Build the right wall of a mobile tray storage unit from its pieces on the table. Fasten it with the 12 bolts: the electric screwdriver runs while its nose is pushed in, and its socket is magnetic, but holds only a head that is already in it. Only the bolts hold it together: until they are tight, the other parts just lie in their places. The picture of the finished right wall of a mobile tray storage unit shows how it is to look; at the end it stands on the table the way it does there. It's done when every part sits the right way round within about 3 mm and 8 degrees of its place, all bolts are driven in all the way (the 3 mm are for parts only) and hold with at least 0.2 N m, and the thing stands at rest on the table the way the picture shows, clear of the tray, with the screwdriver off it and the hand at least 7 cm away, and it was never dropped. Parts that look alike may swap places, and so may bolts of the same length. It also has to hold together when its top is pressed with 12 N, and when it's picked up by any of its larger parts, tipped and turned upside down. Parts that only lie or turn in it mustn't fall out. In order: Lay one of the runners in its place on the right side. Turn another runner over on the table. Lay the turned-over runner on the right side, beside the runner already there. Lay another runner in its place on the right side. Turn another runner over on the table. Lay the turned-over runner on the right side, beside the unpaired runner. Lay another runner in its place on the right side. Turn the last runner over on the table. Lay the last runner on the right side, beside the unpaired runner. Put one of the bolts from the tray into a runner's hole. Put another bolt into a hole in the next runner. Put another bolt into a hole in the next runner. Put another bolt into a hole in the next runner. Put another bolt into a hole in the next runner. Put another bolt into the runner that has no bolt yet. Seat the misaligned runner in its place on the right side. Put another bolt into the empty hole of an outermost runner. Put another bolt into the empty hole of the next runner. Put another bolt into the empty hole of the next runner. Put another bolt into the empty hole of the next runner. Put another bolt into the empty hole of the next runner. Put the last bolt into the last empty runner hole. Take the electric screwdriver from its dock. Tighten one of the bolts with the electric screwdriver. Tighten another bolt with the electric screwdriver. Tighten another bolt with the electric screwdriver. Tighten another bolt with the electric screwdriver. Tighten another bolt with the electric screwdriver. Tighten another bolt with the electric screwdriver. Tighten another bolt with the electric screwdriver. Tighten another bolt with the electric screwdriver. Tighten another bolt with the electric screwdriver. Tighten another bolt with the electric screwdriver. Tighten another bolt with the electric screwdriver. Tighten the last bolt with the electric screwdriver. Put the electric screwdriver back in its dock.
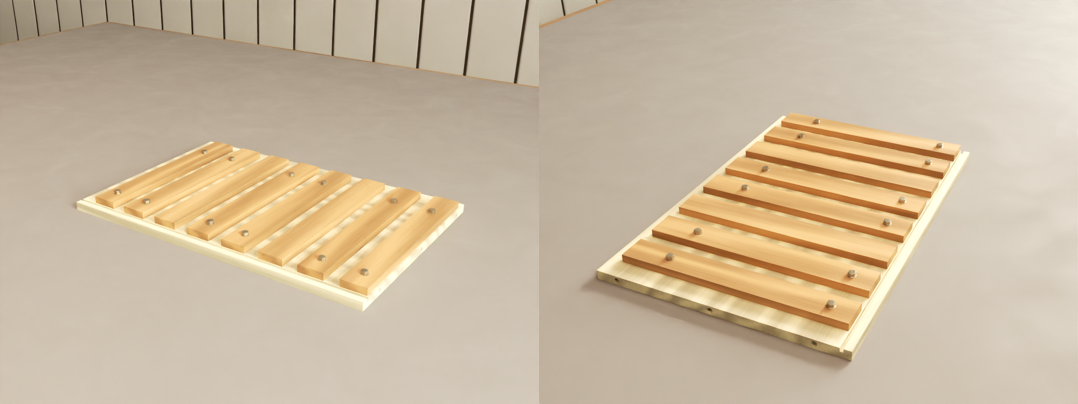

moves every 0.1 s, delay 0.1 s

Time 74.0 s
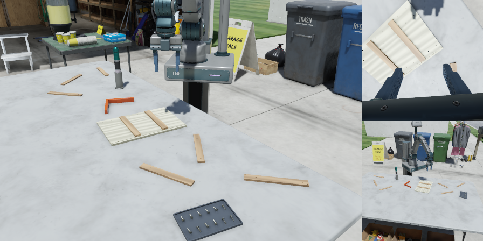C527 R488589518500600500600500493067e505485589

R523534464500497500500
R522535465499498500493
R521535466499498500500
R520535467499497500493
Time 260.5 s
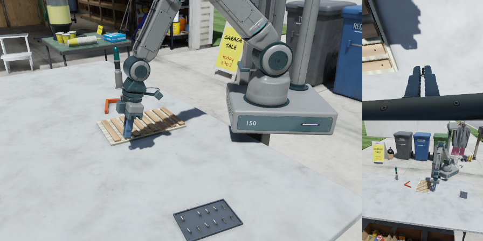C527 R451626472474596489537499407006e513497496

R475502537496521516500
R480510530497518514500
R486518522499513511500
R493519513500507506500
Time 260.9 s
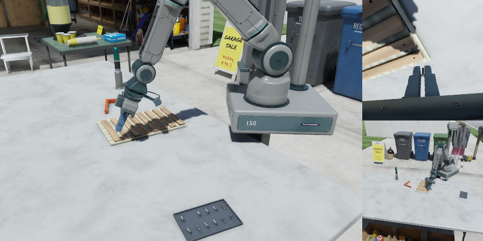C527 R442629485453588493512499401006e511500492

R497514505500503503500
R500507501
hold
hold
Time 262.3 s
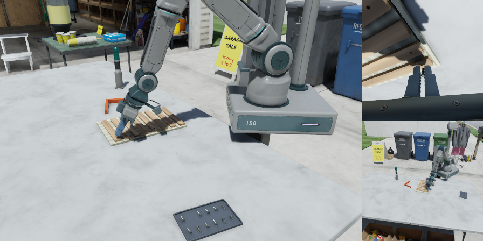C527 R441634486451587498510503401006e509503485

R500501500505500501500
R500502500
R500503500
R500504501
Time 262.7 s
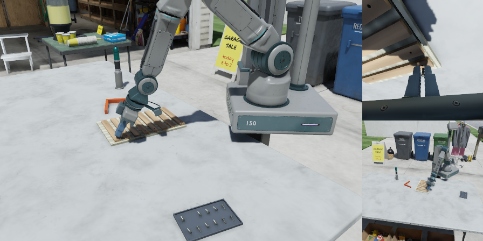C527 R441634486450587502510508401006e510504479

R500504500
hold
R501503500
hold
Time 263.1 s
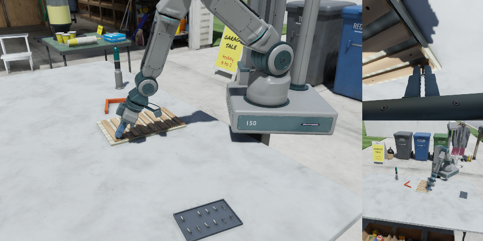C527 R441635486450587502509508401006e509505479

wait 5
R501501500
hold
R502501500
R502501501
hold
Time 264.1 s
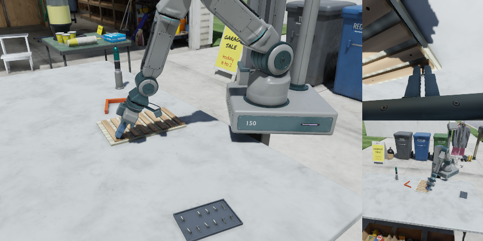C527 R442635486450587502509508401006e509505479

R500501500
R500502500
R500502500
hold
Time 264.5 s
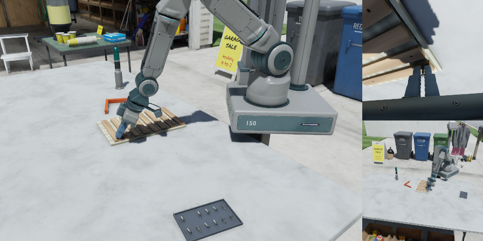C527 R442636486450587502510508401006e509505479

hold
hold
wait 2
R500500500500500500515
R500500500500500500505
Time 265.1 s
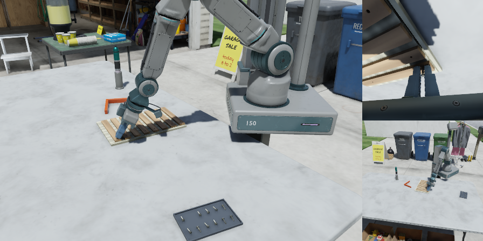C527 R442636486450587502510508401008e509505479

hold
hold
hold
hold
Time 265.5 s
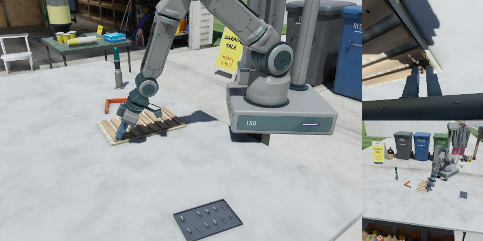C527 R442636486450587502510508401011e509505479

hold
hold
hold
hold
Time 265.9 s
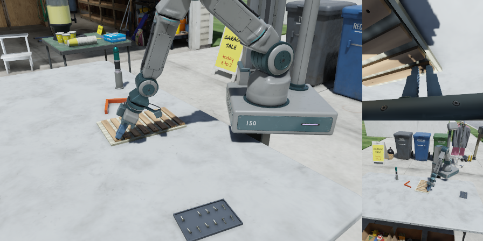C527 R442636486450587502510508401011e509505479

hold
hold
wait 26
R500499500
R502490498500499498500
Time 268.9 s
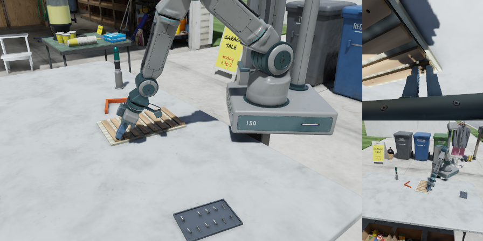C527 R442636486450587502510508401011e509505479

R504480494501496497500
R512478483502490492500
R520485469503484486500
R525492460504480483500
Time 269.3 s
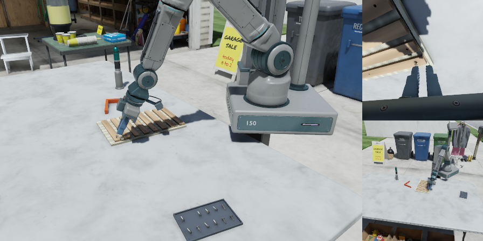C527 R446628479460592499524509403011e514498483

R528498457506478483500
R528500455508478484500
R527500453509478484500e498505489
R526500454510478484500
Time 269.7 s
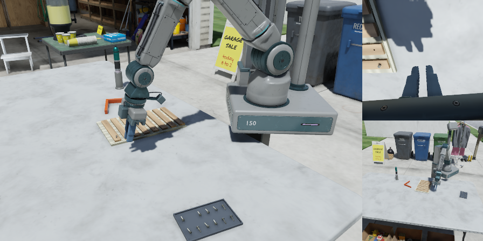C527 R458628461483599500555510417011e515498481

R526499457511479485500
R526499456513479487500
R526499456514478488500
R526499456515478490500
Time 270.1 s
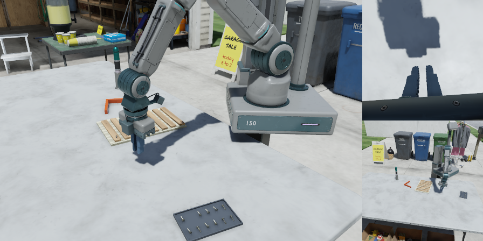C527 R469627443500599516579510440011e515503470

R527498456515479491500
R527498456516479492500
R526499457517478493500
R527500456517478495500
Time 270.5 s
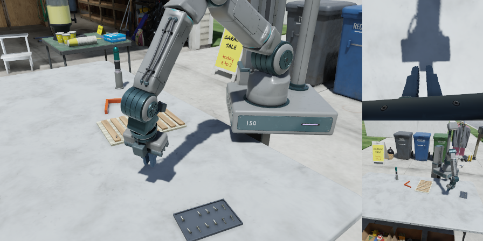C527 R480626425503592539595510470011e518512452

R527500454518479497500
R526500454518479498500
R526500454518478500500
R526501455518478501500
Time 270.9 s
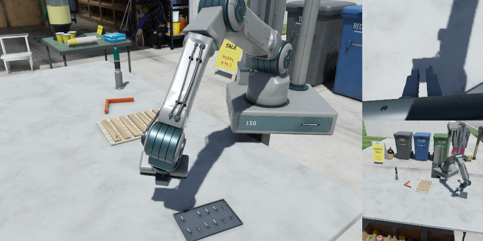C527 R491626405490579561599510503011e528526433

R526503455518479503500
R521511463515482504500
R516519473511486504500
R508520485507491502500
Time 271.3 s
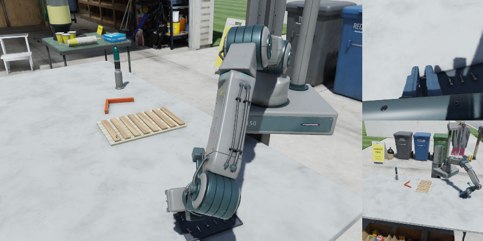C527 R500630390470564571594511531011e541544418

R502516493503496501500
R499508499
hold
hold
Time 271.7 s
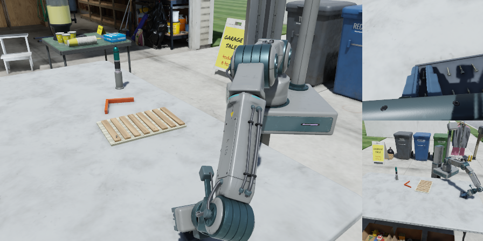C527 R501634388467561572593510535011e542550416

hold
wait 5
R500501500
R500504500500499500500
R499507500500498500500
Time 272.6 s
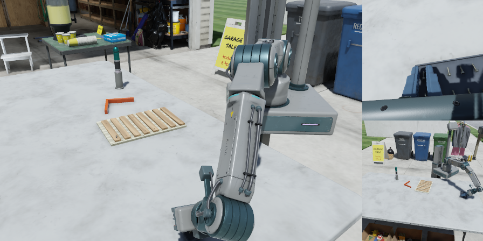C527 R501635388466561571593511535011e542550416

R499507500
R500505499
R500504499
R500504500
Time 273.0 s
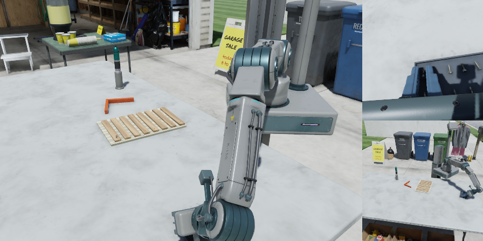C527 R500637388465561571593511536011e543552416

hold
hold
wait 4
R500500501e497499502
R500499501
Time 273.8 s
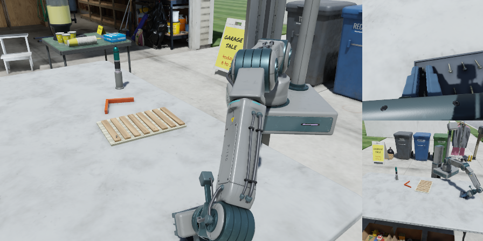C527 R500638388465561571593511536011e542552416

R500500501500500500500
R500501501
R500501500
hold
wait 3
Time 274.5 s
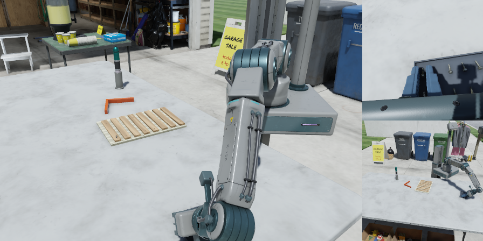C527 R500638388465561571593511536011e542552416

R500501500500500500489
hold
hold
hold
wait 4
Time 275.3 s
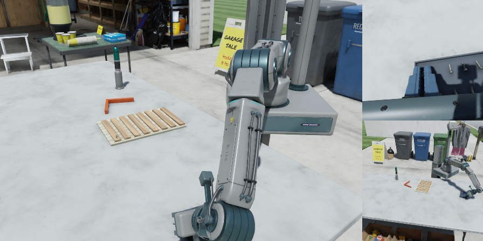C527 R500638388465561571592511536005e542552416

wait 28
R500497501
R499486504499501499500
R495475510496504498500
R489470521492509497500
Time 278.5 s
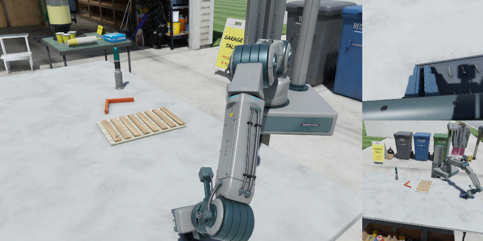C527 R500633390467563570593511534005e541546418

R483474532488513495500
R479484541485517495500
R477494545483519495500
R476499546482519497500e467461547
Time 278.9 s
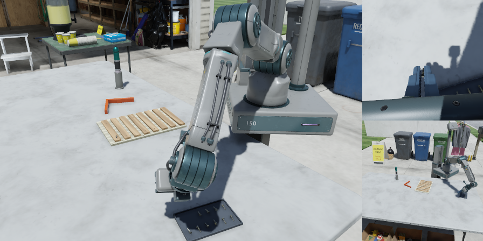C527 R491626405486578561599509511006e529525433

R476500545482519498500
R477499545482519499500
R477499545482519501500
R476498547482519502500
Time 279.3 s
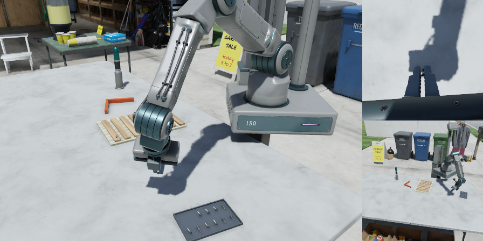C527 R482626424501592540598507481006e519511453

R476498548482519504500
R477500547482519505500
R478500547482519506500
R477500549483520508500
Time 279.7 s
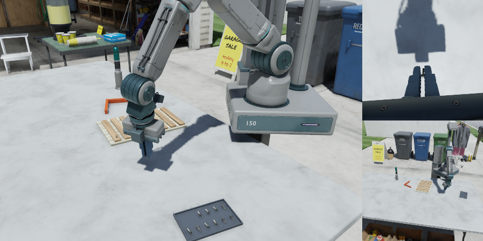C527 R472626444502599514588505453006e515501473

R477499550483521509500
R478500550484520510500
R477501550485520512500
R477501548486521513500
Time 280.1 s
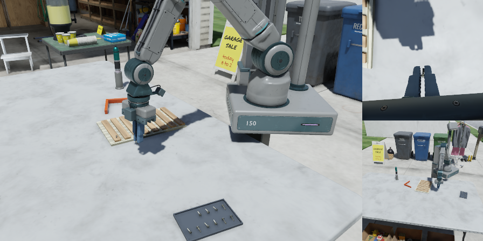C527 R462626465488599492570502428006e515496493

R478500547487521514500
R478500547488520515500
R480504543490519515500
R484513535493517513500
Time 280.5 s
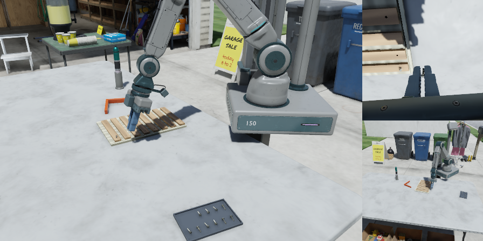C527 R453626484465592482546500411006e515495510

R490519524495512510500
R495518513497506505500
R499512506499502502500
R500506501
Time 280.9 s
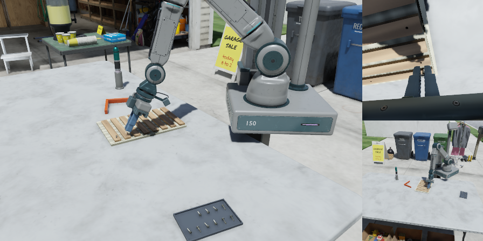C527 R450633491454587482535499406006e510501515

hold
hold
hold
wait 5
R500500500501500500500
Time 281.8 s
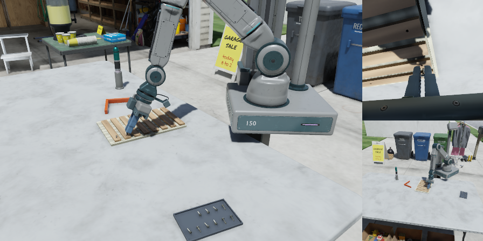C527 R450633491454587482535500406006e509501515

R500501501504500501500
R500501501507500502500
R500501500507500503500
R500501500505501502500
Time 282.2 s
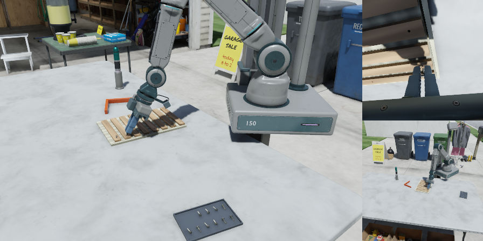C527 R450634491452587489535507407006e509500506

R500502501
R500503500
R500504500
R500503500
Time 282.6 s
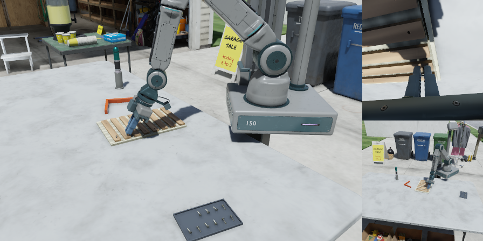C527 R450635491451587491534509407006e509501503

R500503500
hold
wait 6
R500502501
R501501501
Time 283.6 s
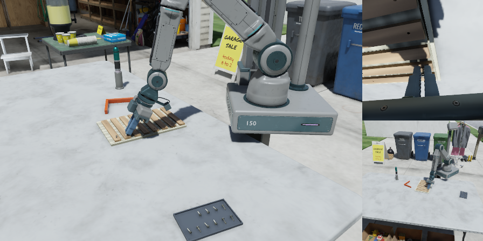C527 R450635491451587491534509407005e509501503

hold
R500501501
hold
hold
R500501500
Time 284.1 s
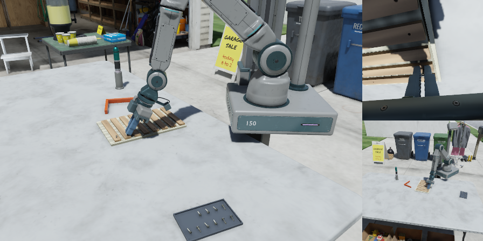C527 R450635492452587491534509407005e508501503

hold
hold
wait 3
R500500500500500500514
R500500500500500500505
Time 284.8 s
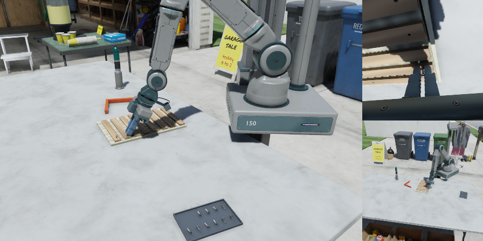C527 R450636492451587491534509407018e508501503

hold
hold
hold
hold
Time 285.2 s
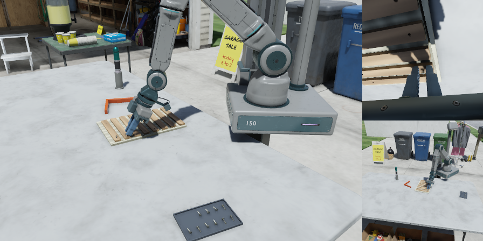C527 R450636492451587491534509407011e508501503

hold
hold
hold
hold
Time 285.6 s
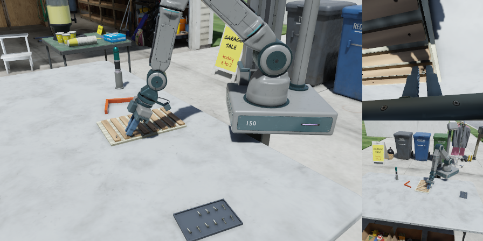C527 R450636492452587491534509407011e508501503

hold
hold
hold
hold
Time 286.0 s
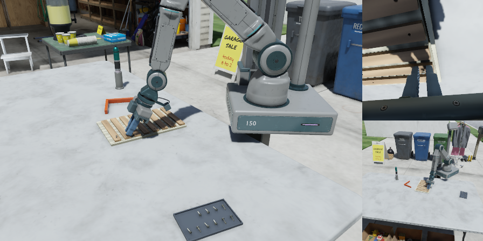C527 R450636492451587491534509407011e508501503

hold
hold
hold
R502492498500498499500
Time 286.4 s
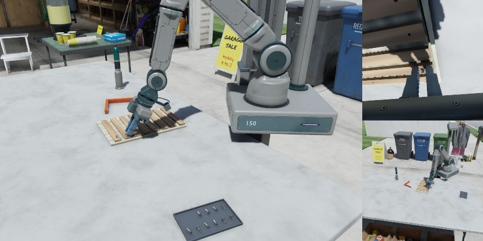C527 R450636492451587491534509407011e508501503

R505482494501496497500
R513478482503492493500
R521483467505486487500
R526491458508482484500
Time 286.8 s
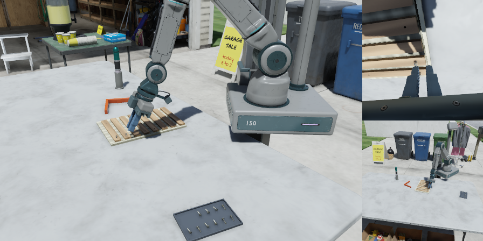C527 R455628484462592489546509412011e515495500

R528496456509481483500
R529499454510481484500
R529499454511481485500
R528499454513481486500
